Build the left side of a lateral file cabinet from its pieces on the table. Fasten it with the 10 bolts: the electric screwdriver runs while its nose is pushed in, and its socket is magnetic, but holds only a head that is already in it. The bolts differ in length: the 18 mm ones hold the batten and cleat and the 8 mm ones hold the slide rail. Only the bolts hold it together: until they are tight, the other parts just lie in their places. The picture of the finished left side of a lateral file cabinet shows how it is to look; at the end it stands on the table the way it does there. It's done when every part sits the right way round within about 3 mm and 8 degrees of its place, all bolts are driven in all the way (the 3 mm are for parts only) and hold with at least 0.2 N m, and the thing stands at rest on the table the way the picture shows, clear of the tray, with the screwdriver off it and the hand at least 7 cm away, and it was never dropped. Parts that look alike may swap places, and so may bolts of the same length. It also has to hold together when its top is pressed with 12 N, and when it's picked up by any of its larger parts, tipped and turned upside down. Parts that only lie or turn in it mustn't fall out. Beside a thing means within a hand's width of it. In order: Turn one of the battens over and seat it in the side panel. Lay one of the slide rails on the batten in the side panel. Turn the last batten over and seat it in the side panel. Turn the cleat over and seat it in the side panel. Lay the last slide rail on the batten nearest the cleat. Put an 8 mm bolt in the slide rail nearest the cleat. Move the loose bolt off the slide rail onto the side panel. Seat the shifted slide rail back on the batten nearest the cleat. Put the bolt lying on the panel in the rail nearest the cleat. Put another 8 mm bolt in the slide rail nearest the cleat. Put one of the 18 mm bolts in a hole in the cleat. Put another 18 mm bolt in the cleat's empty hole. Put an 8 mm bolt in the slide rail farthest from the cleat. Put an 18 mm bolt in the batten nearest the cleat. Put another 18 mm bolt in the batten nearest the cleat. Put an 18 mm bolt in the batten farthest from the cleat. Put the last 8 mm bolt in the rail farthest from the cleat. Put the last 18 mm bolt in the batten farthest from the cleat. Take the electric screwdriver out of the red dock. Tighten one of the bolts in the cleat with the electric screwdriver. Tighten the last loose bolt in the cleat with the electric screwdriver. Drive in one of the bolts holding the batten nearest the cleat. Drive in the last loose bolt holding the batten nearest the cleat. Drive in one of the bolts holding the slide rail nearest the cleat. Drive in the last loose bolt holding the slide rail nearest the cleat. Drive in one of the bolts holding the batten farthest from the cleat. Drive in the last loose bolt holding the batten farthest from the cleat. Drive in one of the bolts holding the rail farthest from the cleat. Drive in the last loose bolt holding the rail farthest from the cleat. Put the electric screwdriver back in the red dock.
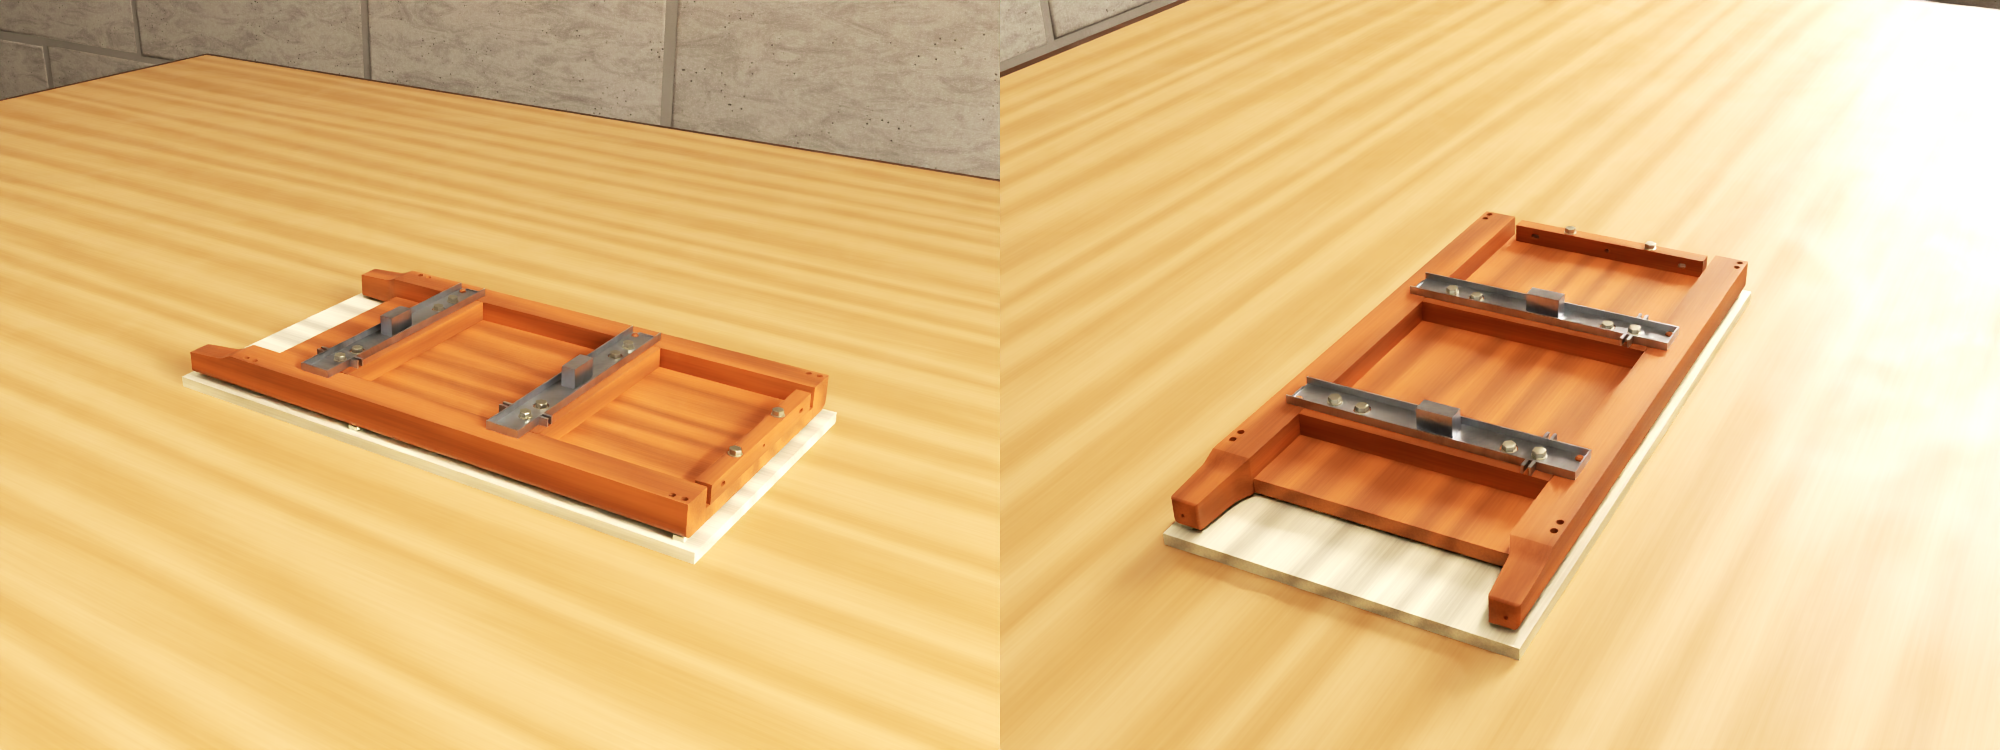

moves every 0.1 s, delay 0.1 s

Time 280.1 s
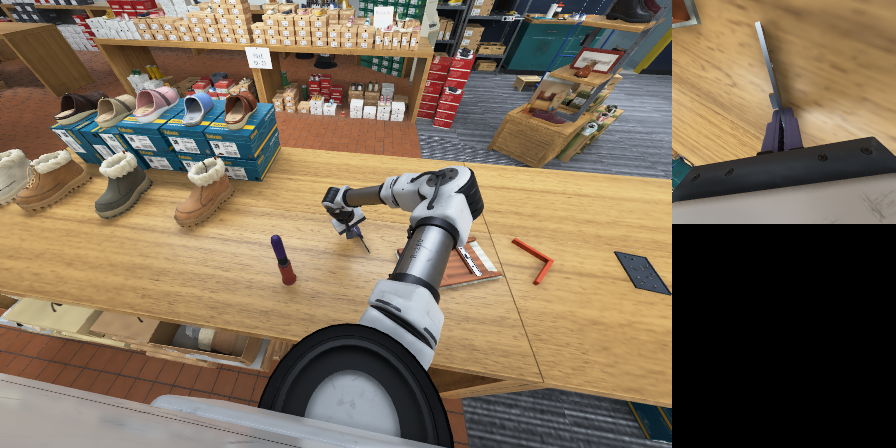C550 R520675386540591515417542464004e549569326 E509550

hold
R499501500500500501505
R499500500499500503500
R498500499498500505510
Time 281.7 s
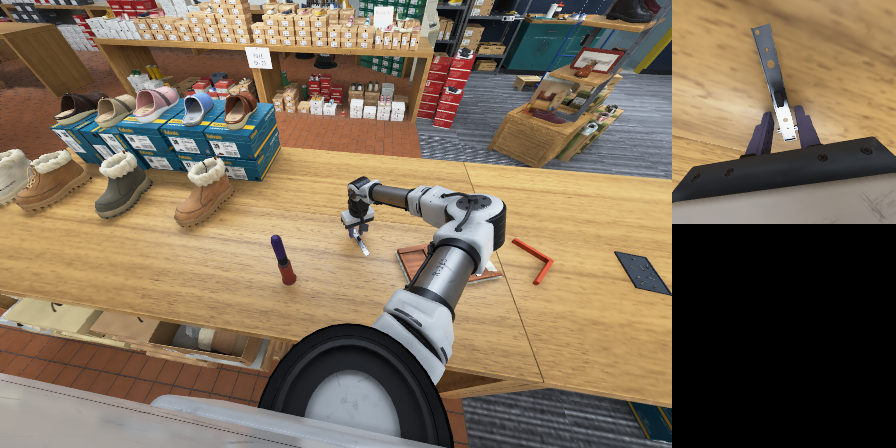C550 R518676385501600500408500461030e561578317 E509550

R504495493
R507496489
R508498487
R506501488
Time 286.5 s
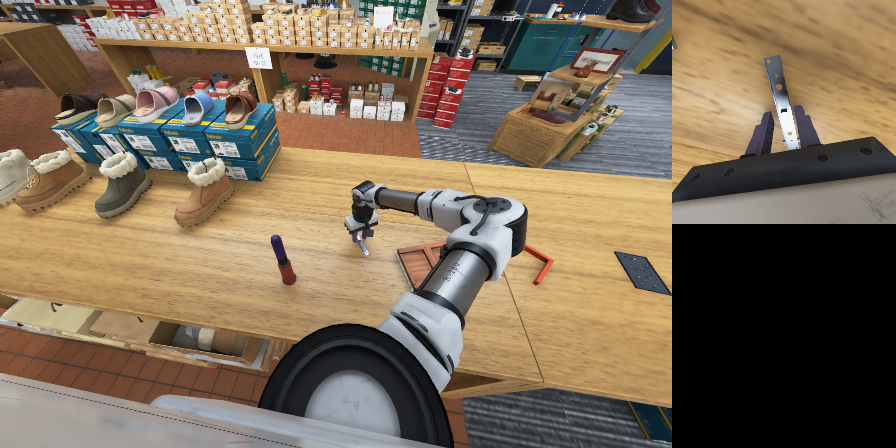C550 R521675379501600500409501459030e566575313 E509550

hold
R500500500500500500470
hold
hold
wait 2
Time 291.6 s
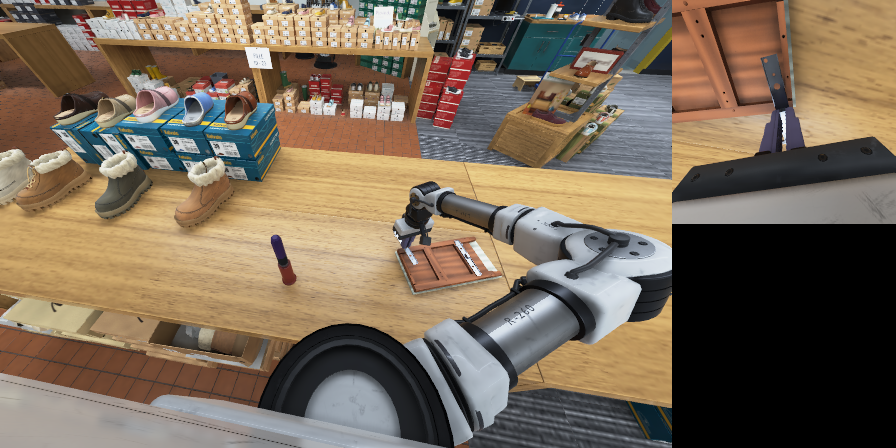C550 R561662361501600500405501470007e584563283 E509550

R544504479500504499500
R538507482500503499500
R526509488500502500500
R515510493500502500500
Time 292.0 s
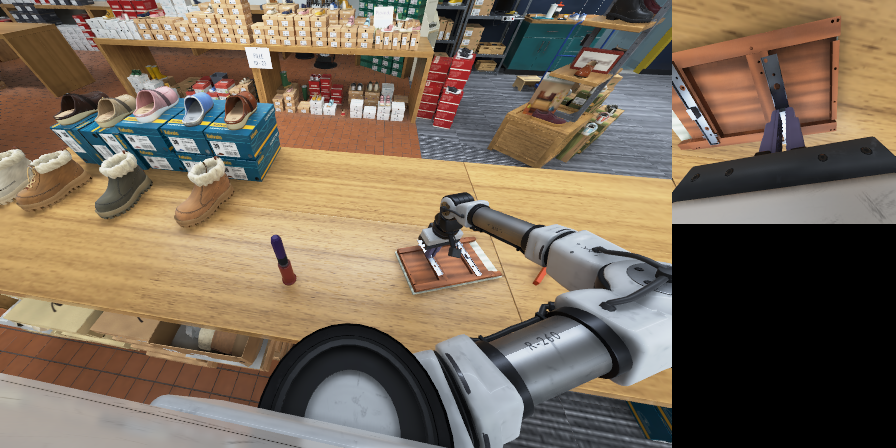C550 R579663353501600499403501476007e588564273 E509550

R507508496
R503505499
hold
hold
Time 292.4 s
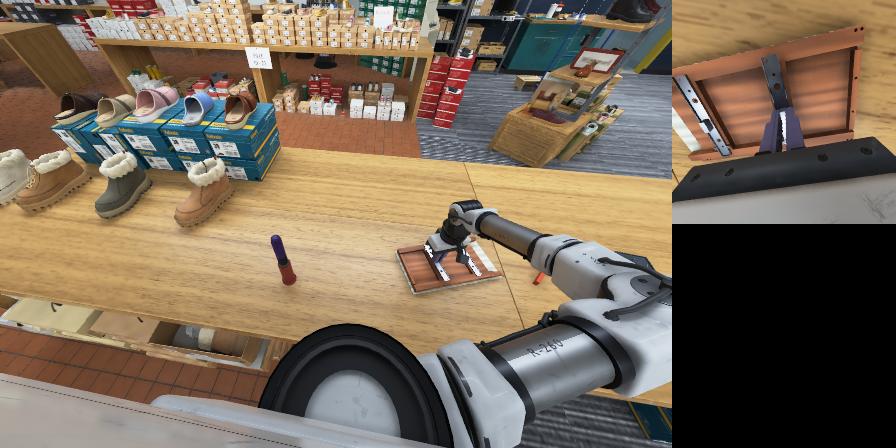C550 R584667351501600499403501477007e589566271 E509550

R500500500
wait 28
R500501500
R500502499
R500502499
R500502499
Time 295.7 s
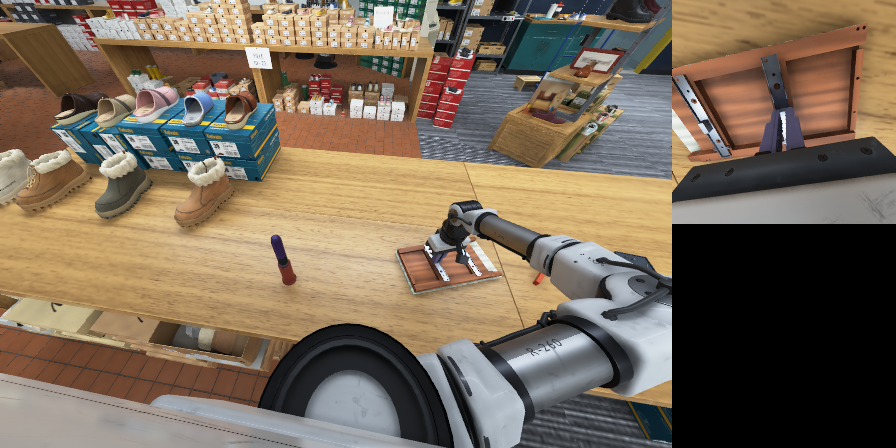C550 R584667351501600499403501477007e589566271 E509550

R500502500
R500502500
R500502500
R500503500
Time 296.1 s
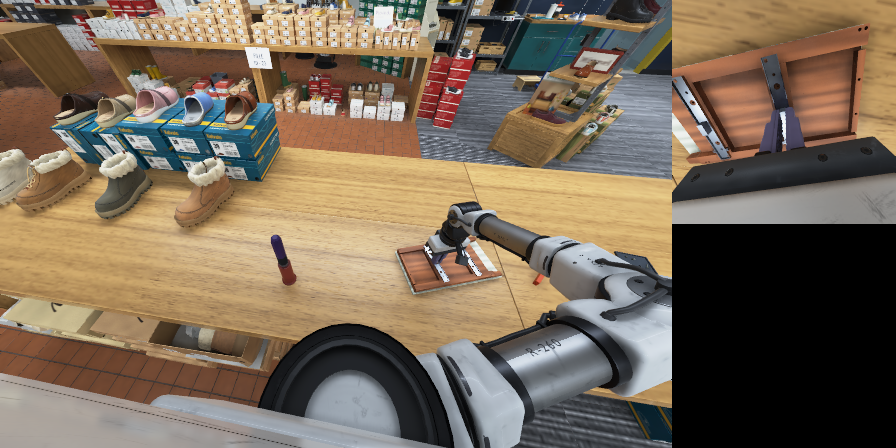C550 R584668350501600499403501477007e589567271 E509550

R500503500499499500500
hold
R500503500499500500500
hold
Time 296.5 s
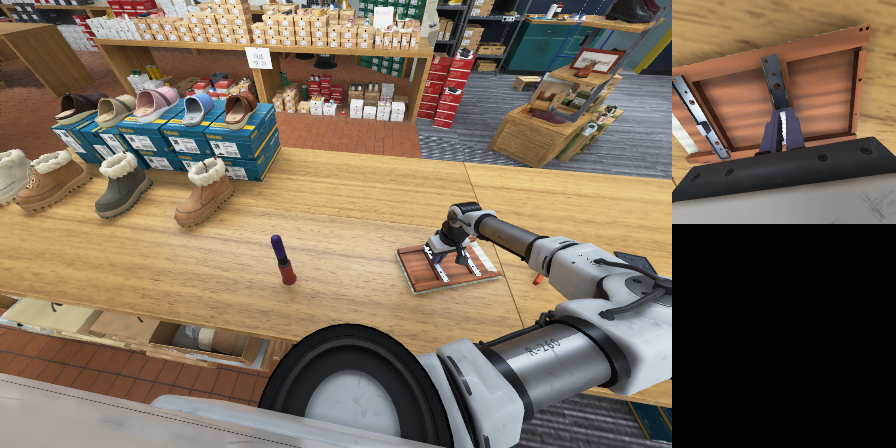C550 R584668351501600499403501477007e589567271 E509550

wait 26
R499502500500501500500
R499502500500503501500
hold
R500501500
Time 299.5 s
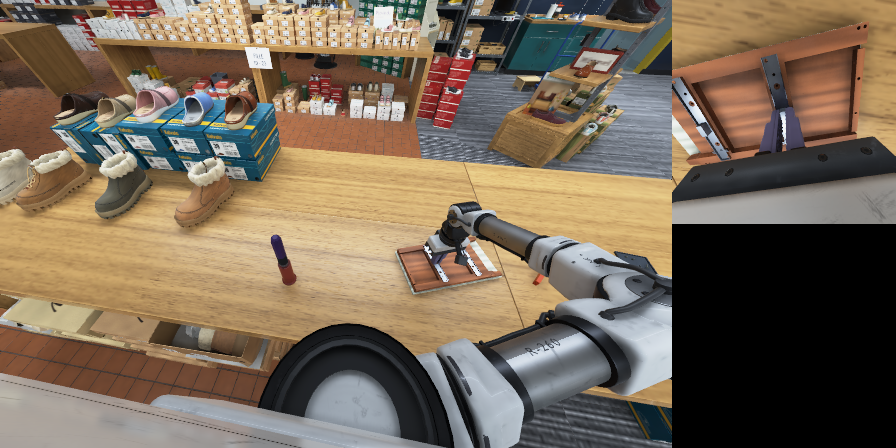C550 R584668351500600499402500479007e589567271 E509550

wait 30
R500500500500500500514
R500500500500500500512
hold
hold
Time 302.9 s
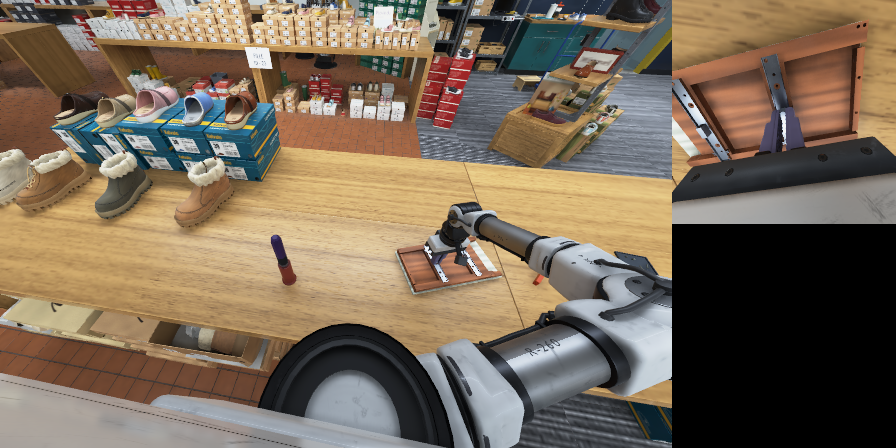C550 R584668351500600499402500480007e589567271 E509550

hold
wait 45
R500498500
R500495500
R500489500
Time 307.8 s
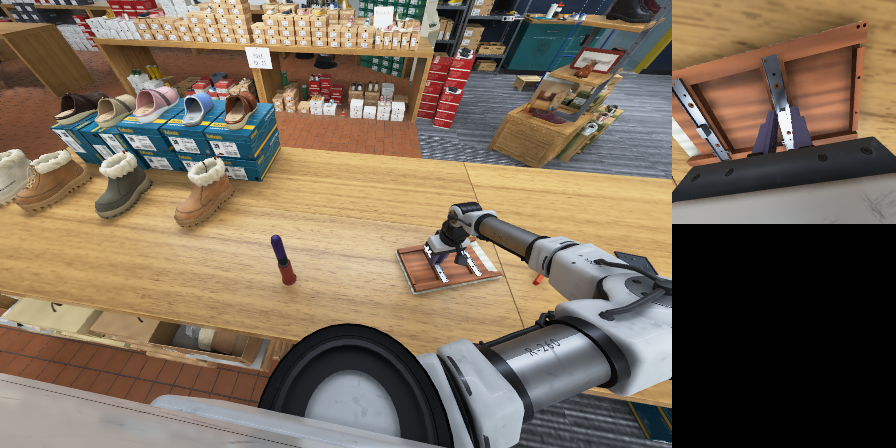C550 R584668351500600499402500480019e589567271 E509550

R500485500
R500482500
R500483500
R500487500
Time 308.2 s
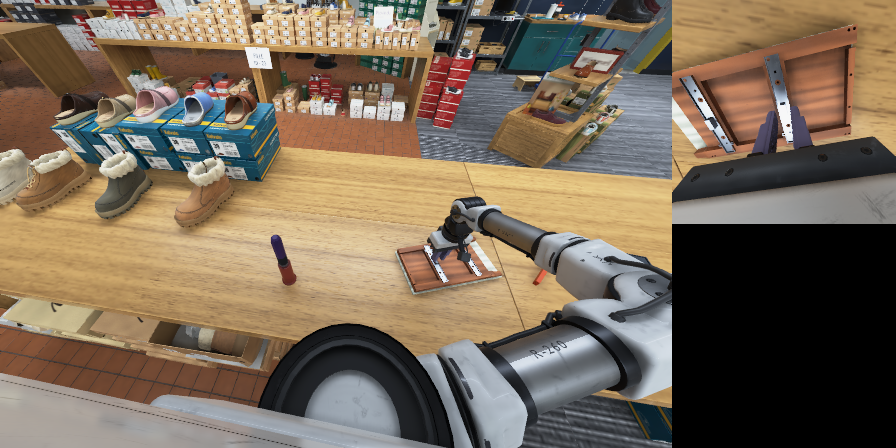C550 R584663351500600499402500480019e588564270 E509550

R500491500
hold
hold
R500500500
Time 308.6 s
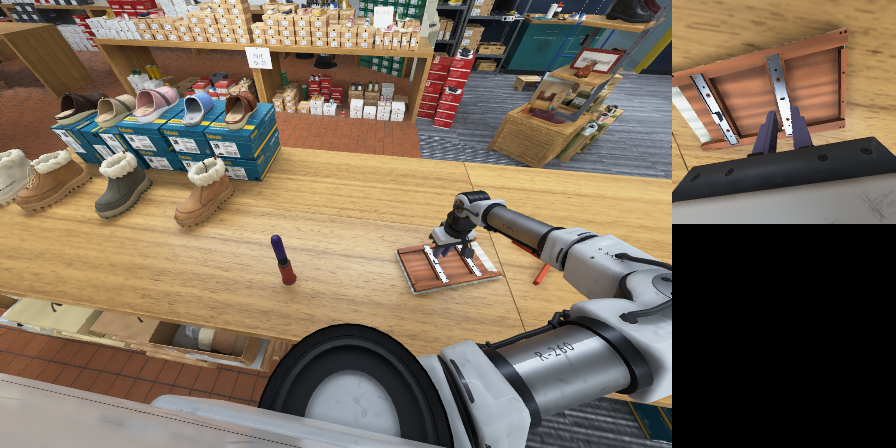C550 R583659351500600499402500480019e588561269 E509550

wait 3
B500499500
B500497500
B500494500
B500491500
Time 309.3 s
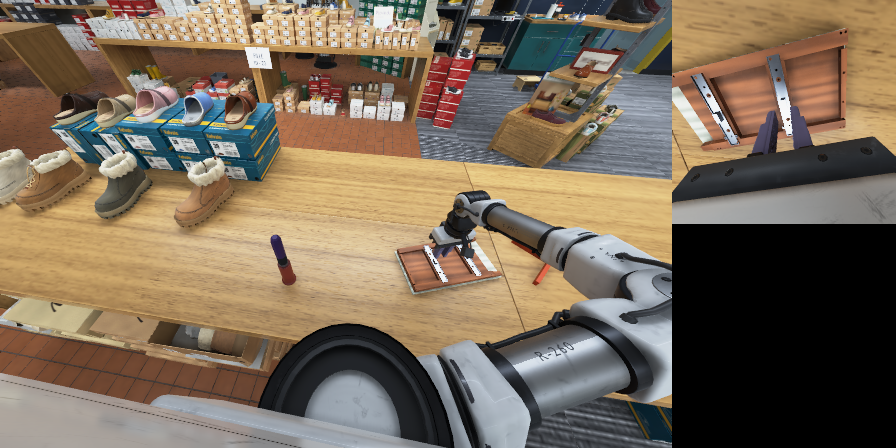C550 R584659351500600499402500480019e589561269 E509550

B500488500
B501485500
B501483500
B501480500
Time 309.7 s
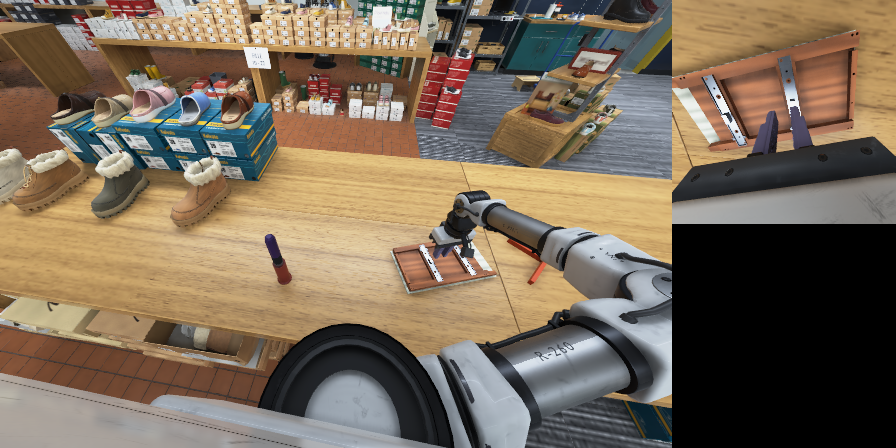C550 R584657348500600499402500480019e589560266 E509550

B500477500
R500500500 B500475500
B501473500
B501470501
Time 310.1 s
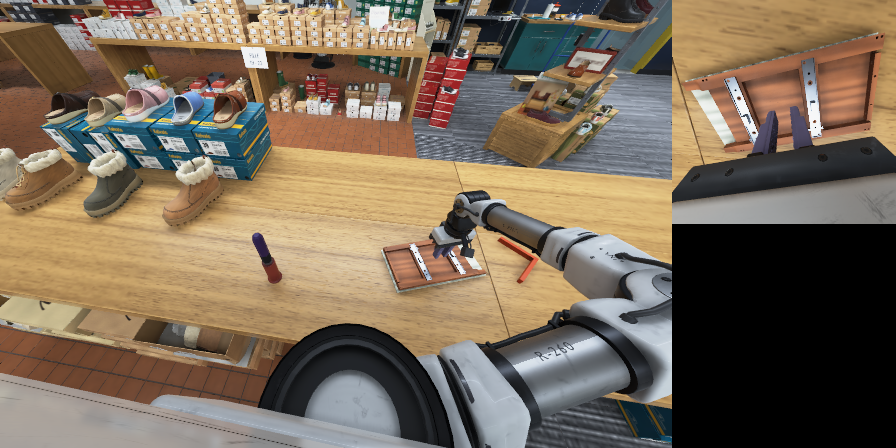C550 R585660348500600499402500481019e590562267 E509550

B501467501
B501465500
B501464500
B501462500
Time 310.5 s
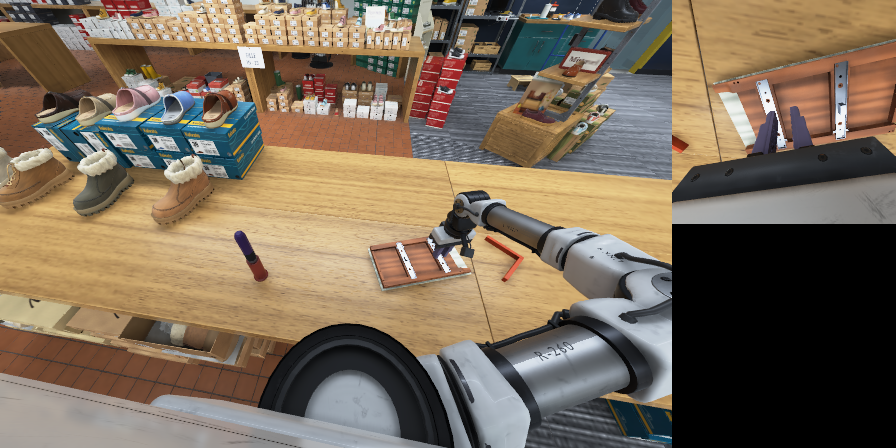C549 R587656353500600499402500478019e595559272 E509550

B501460500
B501458500
B501457501
B501456501
